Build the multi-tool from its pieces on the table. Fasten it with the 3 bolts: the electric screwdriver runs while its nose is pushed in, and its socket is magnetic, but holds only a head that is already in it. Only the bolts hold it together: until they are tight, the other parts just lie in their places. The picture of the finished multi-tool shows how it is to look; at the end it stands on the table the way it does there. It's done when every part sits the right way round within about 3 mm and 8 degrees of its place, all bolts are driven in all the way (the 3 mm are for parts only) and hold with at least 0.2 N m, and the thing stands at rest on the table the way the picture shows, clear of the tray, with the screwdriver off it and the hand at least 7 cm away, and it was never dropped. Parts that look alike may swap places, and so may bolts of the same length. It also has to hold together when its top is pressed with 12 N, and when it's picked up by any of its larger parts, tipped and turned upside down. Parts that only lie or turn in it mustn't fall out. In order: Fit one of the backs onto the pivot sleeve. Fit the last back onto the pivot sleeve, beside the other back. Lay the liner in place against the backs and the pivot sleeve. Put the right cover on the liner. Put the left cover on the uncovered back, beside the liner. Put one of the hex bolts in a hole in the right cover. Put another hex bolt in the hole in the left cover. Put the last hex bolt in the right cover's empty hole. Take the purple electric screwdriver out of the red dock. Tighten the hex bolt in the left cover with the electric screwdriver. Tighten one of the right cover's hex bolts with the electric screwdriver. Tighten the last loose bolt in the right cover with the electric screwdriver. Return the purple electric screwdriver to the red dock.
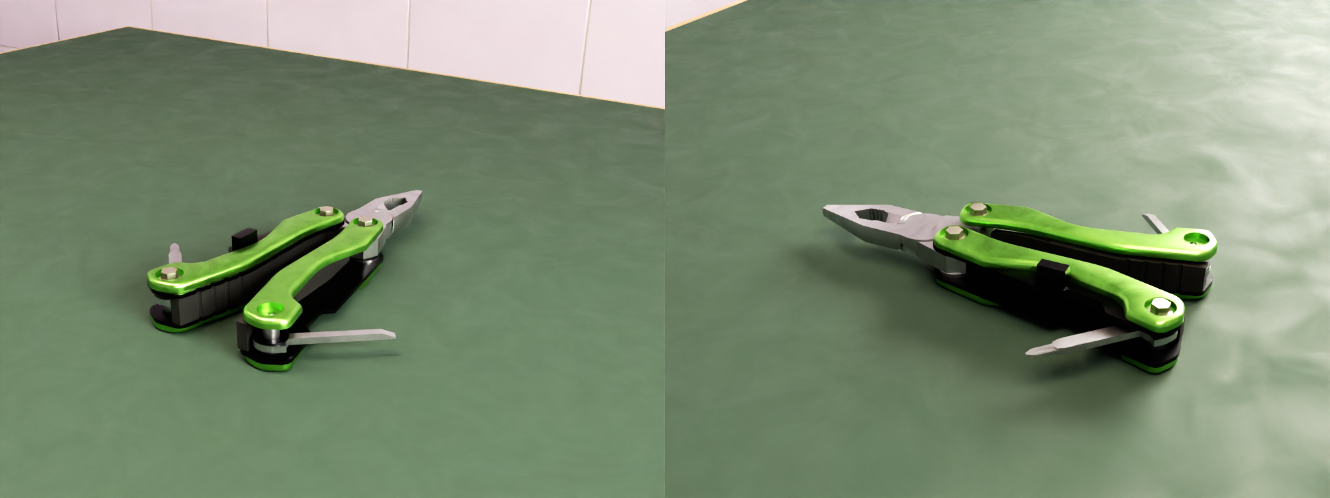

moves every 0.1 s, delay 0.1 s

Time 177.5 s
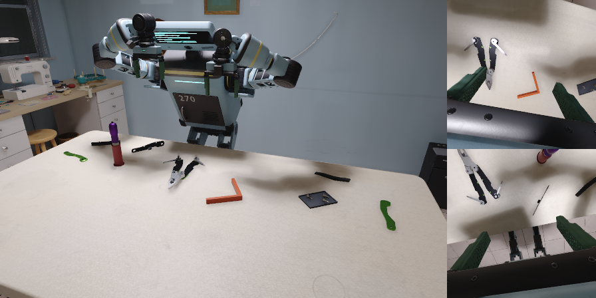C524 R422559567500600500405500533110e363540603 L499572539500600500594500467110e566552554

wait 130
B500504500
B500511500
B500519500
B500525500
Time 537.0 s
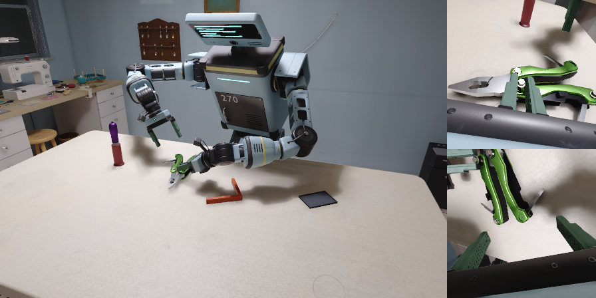C524 R440627553543588482414546519110e389566634 L457639515417542537542501591013e577609512

L501505501
hold
R500500500
hold
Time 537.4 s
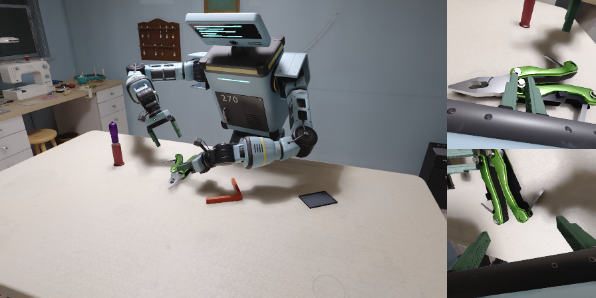C524 R440627553544588482414546519110e389566634 L457639515417542537541501591013e578610512

hold
L500504501
L500503501
hold
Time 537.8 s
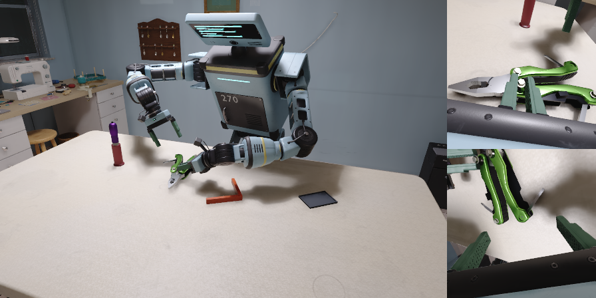C524 R440627553544588482414546519110e389566634 L457639515417542537541501591013e577610512

L499502501
hold
L499502500
L500503499
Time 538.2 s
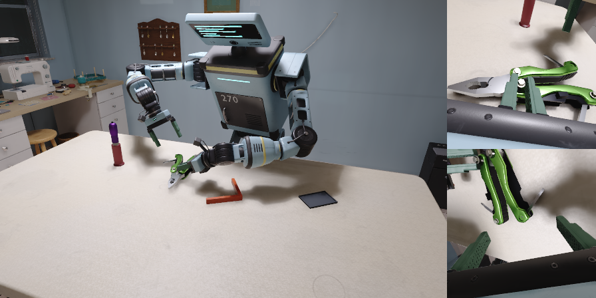C524 R440627553544588482414546519110e389566634 L457639515418542537542501591013e577609512

hold
L501503499499500499500
L502503499
L503503500
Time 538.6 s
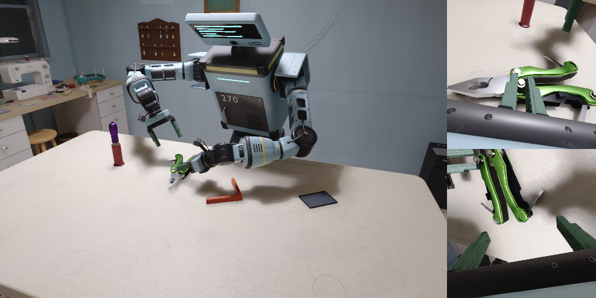C524 R440627553543588482414546519110e389566634 L457639515418543537542501591013e577609512

L502503501
L501503502
hold
L499499502
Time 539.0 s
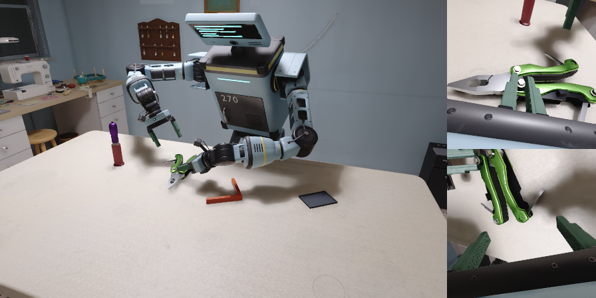C524 R440627553544588482414546519110e389566634 L457640515418543537541501591013e578609512

L498499502
hold
L498500501
hold
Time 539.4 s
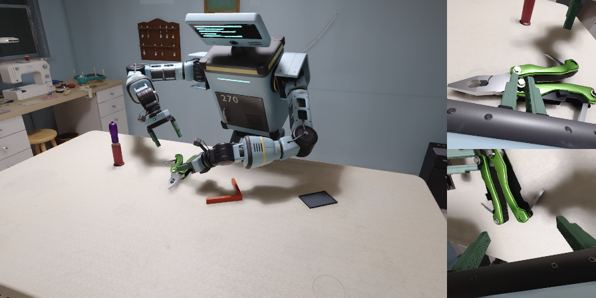C524 R440627553543588482414546519110e389566634 L457639515418544537541501591013e577609512

L499500501
hold
L499501501
L499502500
hold
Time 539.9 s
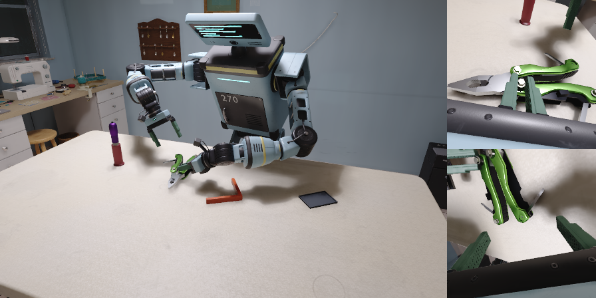C524 R440627553543588482414546519110e389566634 L457640515418544537542501591013e577609512

hold
hold
hold
hold
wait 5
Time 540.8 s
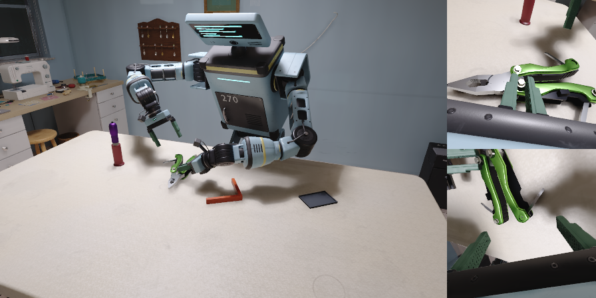C524 R440627553544588482414546519110e389566634 L457640515418544537542501591013e577609512

hold
L499500501500500500515
L499501501500500500507
hold
hold
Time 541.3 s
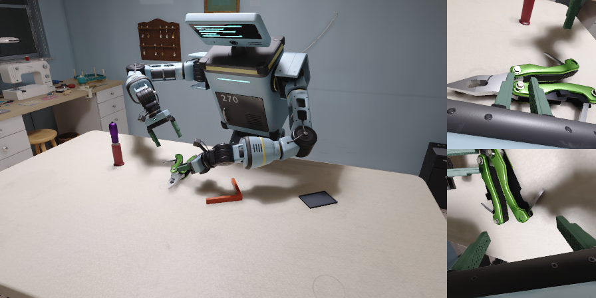C524 R440627553544588482414547519110e389566634 L457640515418544537542501591020e577610512

L501499499
L504498498
L507495497
L510491496500500500505
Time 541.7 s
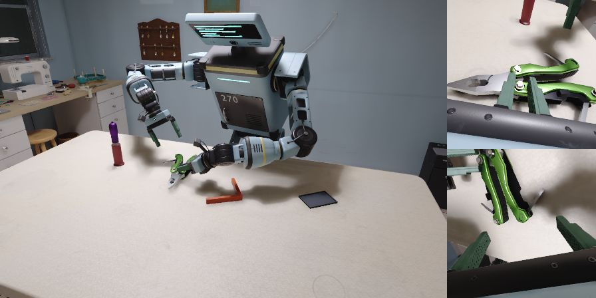C524 R440627553544588482414547519110e389566634 L458640515418544537542501591020e578609512

L511486495500500500508
L512479495e513486492
L512472495
L510475496
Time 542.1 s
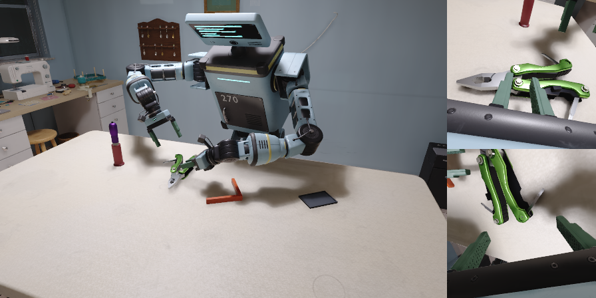C524 R440627553544588482414547519110e389566634 L463632513418544537542501591028e584604509

L507483497
L503491498
L501496499501500500505
hold
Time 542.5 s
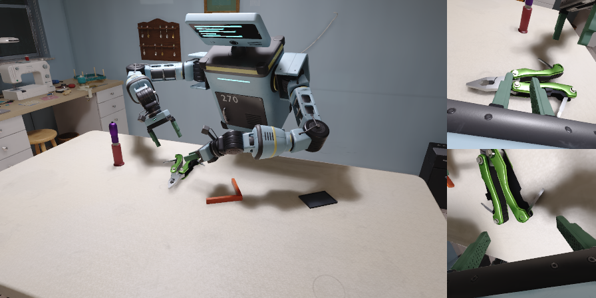C524 R440627553544588482414547519110e389566634 L466626511418544537542501591029e586601508

L500501500500500500496
hold
hold
hold
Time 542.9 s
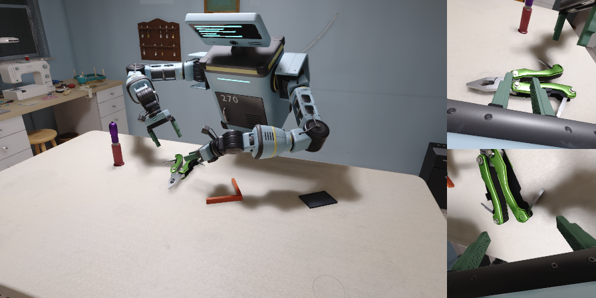C524 R440627553544588482414546519110e389566634 L466626511418544537542501591030e586602508

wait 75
R498497500500501501497
R493491500503503502507
R485482499506507505492
R475471498509513508500
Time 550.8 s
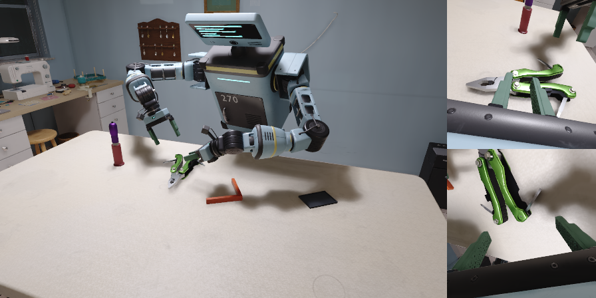C524 R437623553539590484413542526100e389564634 L466626511418544537542501591030e586602508

R467464498511517511490
R465460497511518512500
R464460496511519513491e505471489
R463462496510520513500
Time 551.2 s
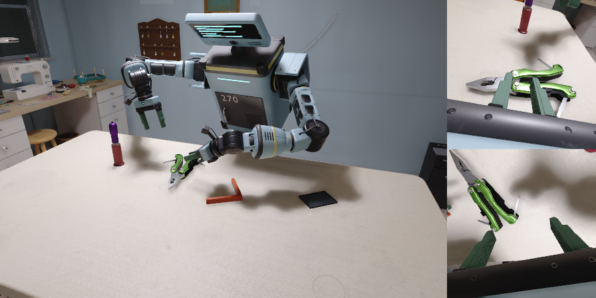C524 R422606552520598491419522554081e390553631 L466626511418544537542501591030e586601508

R460466496509520514494
R458475496507517512500
R455479494505513510500 L500499500
R455489495
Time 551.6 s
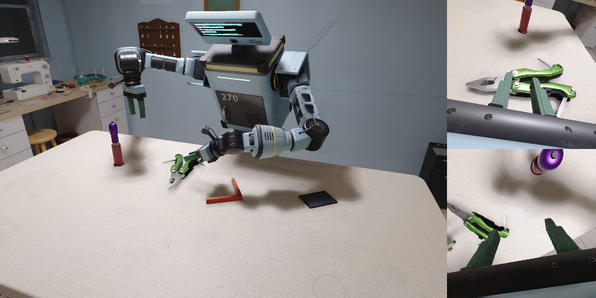C524 R404594550501600499433502574075e392545627 L466626512418544537542501591030e586601508

R457497495e502498497
R458504494
R462505494
R471502495
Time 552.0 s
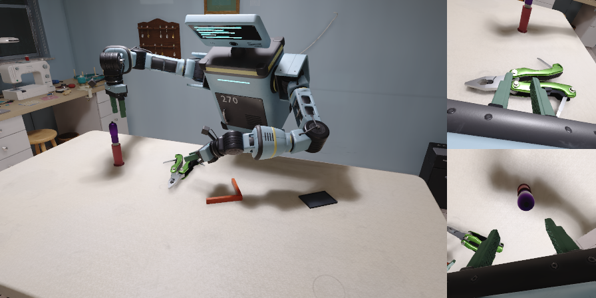C524 R386594548500600500434501575075e393546625 L466625511418543537542501591030e586602507

R481503497
R492502499
hold
hold
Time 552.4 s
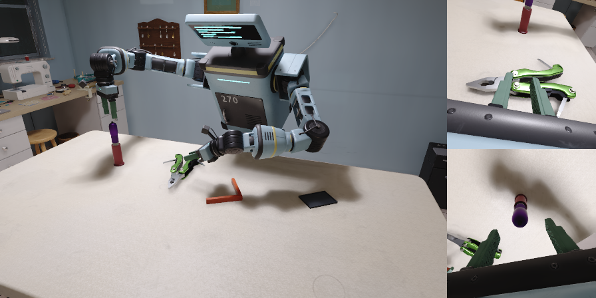C524 R381595547500600500434500575075e393547623 L466626511418544537542501591030e586602507

hold
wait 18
R500502499500500500494
R501508499
R502515499500500500487
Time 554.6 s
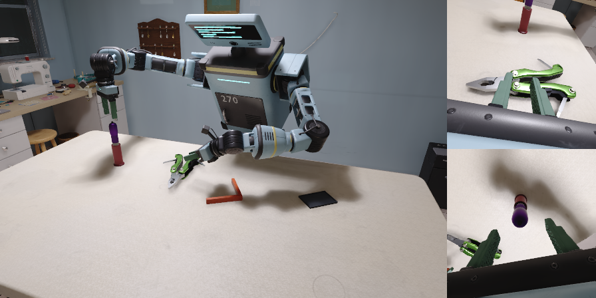C524 R381596547500600500434500575069e393547623 L466626512418544537542501591030e586602507

R502523500
R502528500500501500497
R502529500
R501527500500500500497
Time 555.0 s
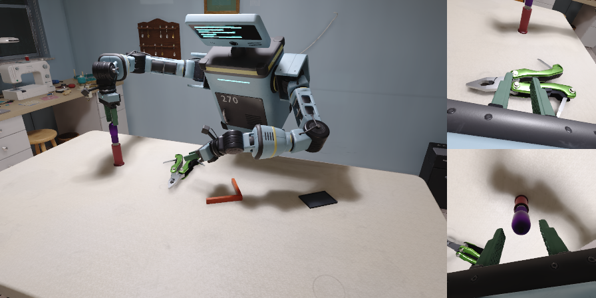C524 R382606547500600500434500575057e392552623 L466626512418544537542501591030e586602507

R499525500e499507500
R498524500
R499520499
R500516500
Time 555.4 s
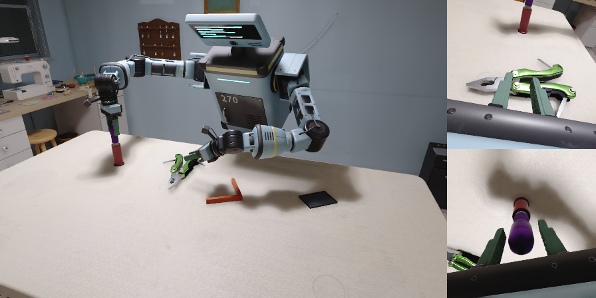C524 R382617547500600500434500575054e391555623 L466626511418544537542501591030e586602507

R500507500
R500502500500500500503
R500500500500500500460
R500500500500500500460
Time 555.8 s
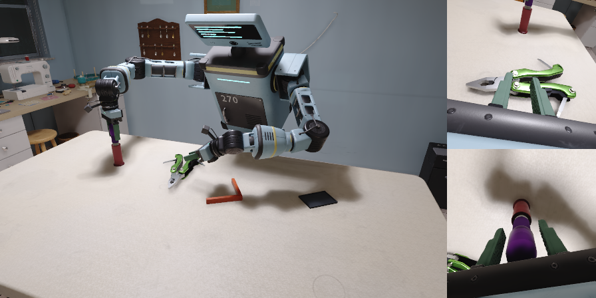C524 R382620547500600500434500575057e391556623 L466626512418544537542501591030e586602507

R500500500500500500460
R500500500500500500464
hold
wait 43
R500497500 L501500499499501500518
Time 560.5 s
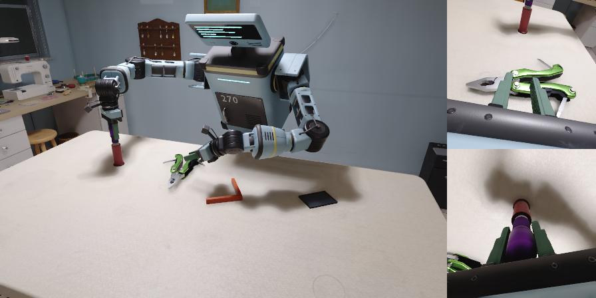C524 R382620547500600500434500575034e391556623 L466626511418544537542501591030e586602507

R501490500 L504500495497502501500
R501478499 L509500490493503501540
R501462499 L516501484488506502540
R501451499 L519501480486508502540
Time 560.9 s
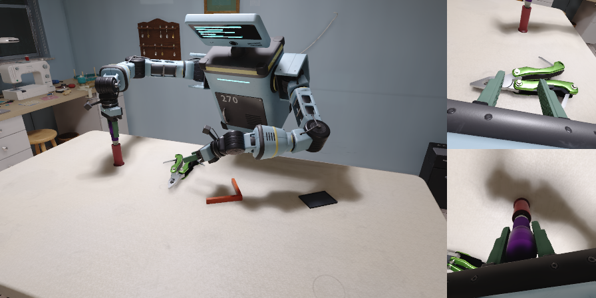C524 R382614546500600500434500575034e392553623 L468626509419545537545508589069e588601507

R501446499e504476499 L515501483488507502534
R503449498 L509500489492505501500e503495499
R510458495e506480494
R520477492501497500500 L502505500e500504499
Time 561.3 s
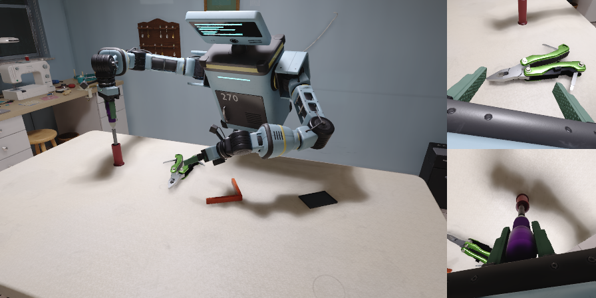C524 R383592546500600500434500575034e394545622 L474626502421549537553522582110e590599507

R532485483499492500500e508489486
R541504480501488500500
R546503477500488500500
R547506478500489500500
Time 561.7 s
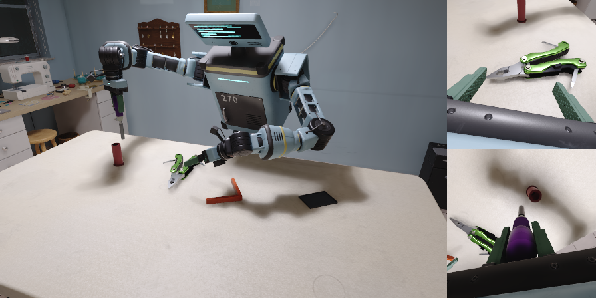C524 R398588538500600500425500566034e397542614 L474626502421549537553522582110e590600507

R547506478499489500500
R547505479500490500500e514497475 L500500500
R547506478500490500500 Le500499500
R546507477499489500500e519499472
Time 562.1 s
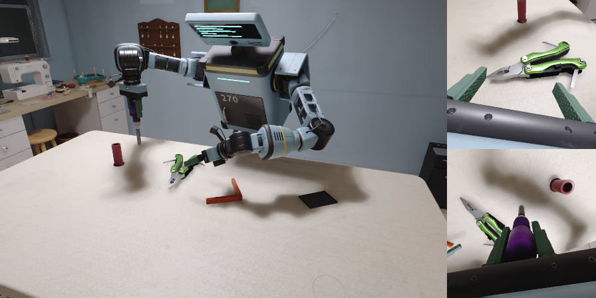C524 R418590529500600500416500554034e403542603 L474625502421549537552522582110e590599507

R546510478500489499500
R546502477499490500500
R545508479500490500500
R539512480500490500500
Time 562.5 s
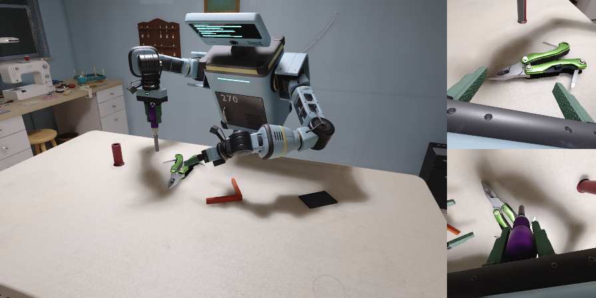C524 R438594519500600500408500539034e413543590 L474626502421549537553522582110e590599507

R526519487500494500500
R515524494
R506523498e501508496
R501518500
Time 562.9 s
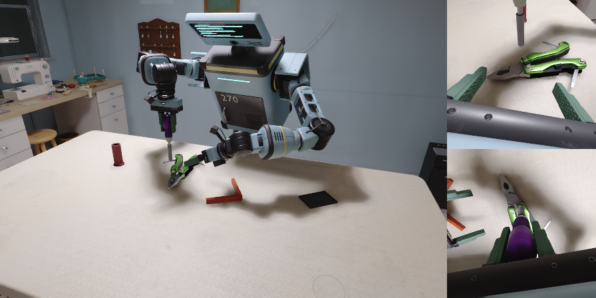C524 R449603514500600500405500533034e418548584 L474626502421549537553522582110e590599507

R499509500500499500500
hold
hold
hold
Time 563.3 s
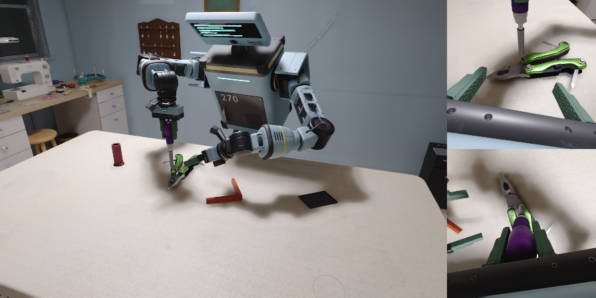C524 R448607514500600500405500532034e417549584 L474626502421549537552522582110e590599507

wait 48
R501500501
R503503505
R504506508
R502508506
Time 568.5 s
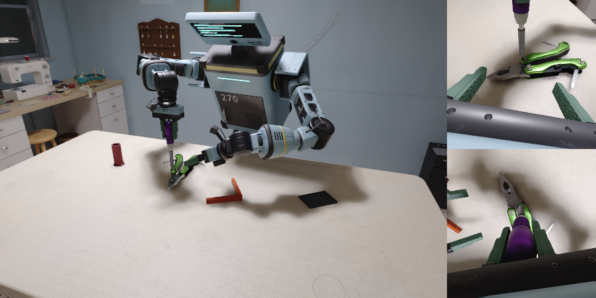C524 R449608515500600500405500532034e416549585 L474626502421549537552522582110e590599507

R501509502
R500508500
R500507500
R499506501
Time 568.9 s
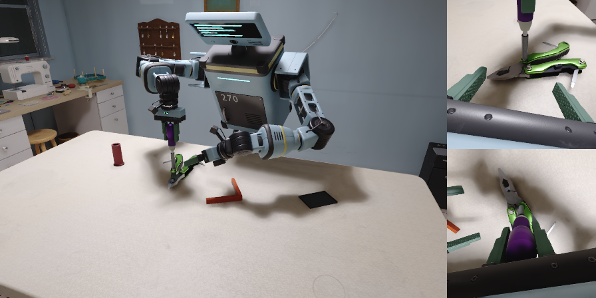C524 R450611516500600499405501532034e416550585 L474626502421549537552522582110e590599507

hold
R499505501
R499506501
hold
hold
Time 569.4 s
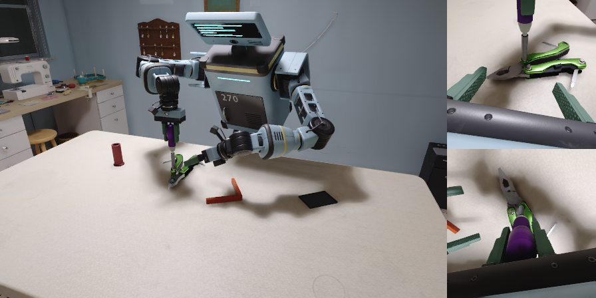C524 R450611516500600499405501532034e416551585 L474626502421549537552522582110e590599507

hold
R499506501
hold
hold
hold
R499506501
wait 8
Re496535498
hold
R498508501501501500500
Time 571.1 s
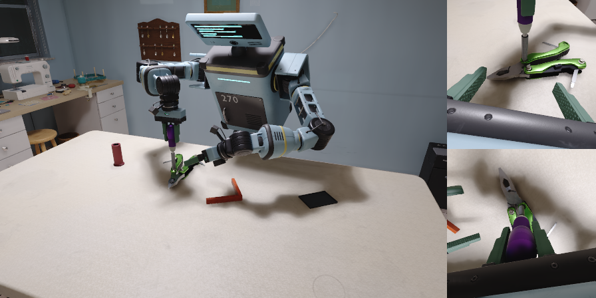C524 R450611516500600499405501532034e415559585 L474627502421549537553522582110e590601507

R498506501
hold
R499503501
R499498500
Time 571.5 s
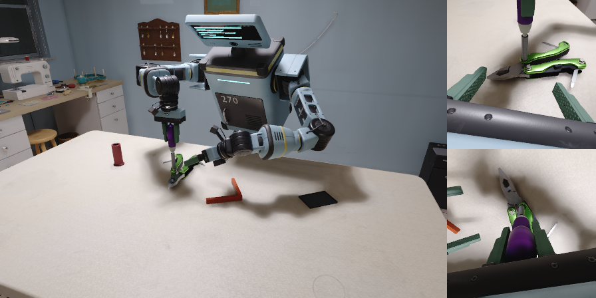C524 R450611516501600499405501532034e415559585 L474626502421549537552522582110e590600507

R498494499
R496491497
R498490496
hold
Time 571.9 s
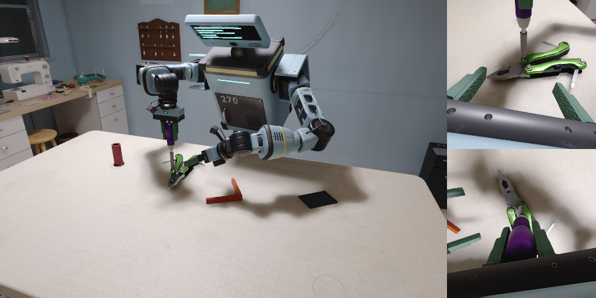C524 R449608514500600500405500532034e416557584 L474626502421549537553522582110e590600507

hold
hold
R499499500
hold
hold
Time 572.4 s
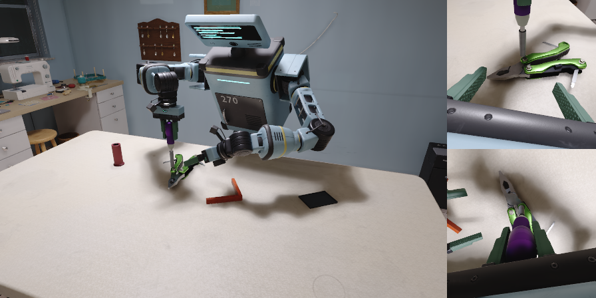C524 R449608514500600500405500532034e416557584 L474626502421549537552522582110e590600507

hold
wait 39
R504500500
R509501500
R512503499
